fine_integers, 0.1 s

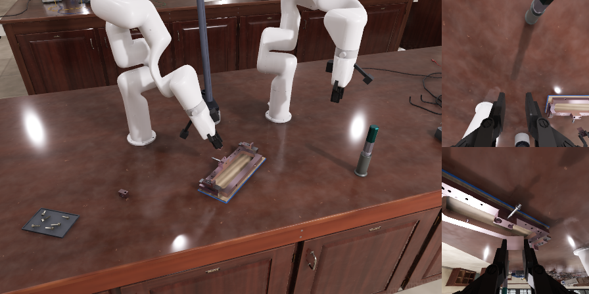R 351 -64 124, 11 44 -89, -97 24 0, 21. L 390 395 270, 0 0 -100, 65 -76 0, 30. Camera 1365 -340 839, -78 23 -58, 28 96 0
35054,-6432,12443,-16900,21651,4017,2145,39007,39456,26955,-29436,-10883,-23,3033

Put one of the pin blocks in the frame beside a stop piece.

34271,-4113,12431,-19004,19031,5620,0,39005,39450,26959,-29434,-10886,-23,3033
